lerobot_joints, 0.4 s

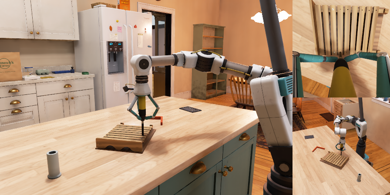R joints 123 -17 -103 50 -67 89 -27, 573 268 103, 2 -3 -100, 2 -100 3, 20, tips 0 -17 166, 14 8 166, -15 8 165. Torso joints 166. Base. Camera -186 1000 446, 69 -69 -20, -71 -71 -1
{"j1.pos": 123.1, "j2.pos": -16.9, "j3.pos": -103.1, "j4.pos": 49.6, "j5.pos": -66.8, "j6.pos": 88.8, "j7.pos": -27.3, "grip.pos": 12, "thumb_x.pos": 0.0, "thumb_y.pos": -16.6, "thumb_z.pos": 165.8, "index_x.pos": 14.2, "index_y.pos": 7.8, "index_z.pos": 165.6, "middle_x.pos": -14.6, "middle_y.pos": 8.0, "middle_z.pos": 165.4, "t1.pos": 166.1, "forward.pos": 0.0, "left.pos": 0.0, "turn_left.pos": 0.0}

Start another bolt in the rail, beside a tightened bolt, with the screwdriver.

{"j1.pos": 123.3, "j2.pos": -16.6, "j3.pos": -102.9, "j4.pos": 50.4, "j5.pos": -66.8, "j6.pos": 88.7, "j7.pos": -26.8, "grip.pos": 3, "thumb_x.pos": 0.0, "thumb_y.pos": 3.6, "thumb_z.pos": 151.8, "index_x.pos": -7.0, "index_y.pos": -5.0, "index_z.pos": 149.6, "middle_x.pos": 9.4, "middle_y.pos": -9.2, "middle_z.pos": 144.9, "t1.pos": 166.2, "forward.pos": 0.0, "left.pos": 0.2, "turn_left.pos": 0.0}
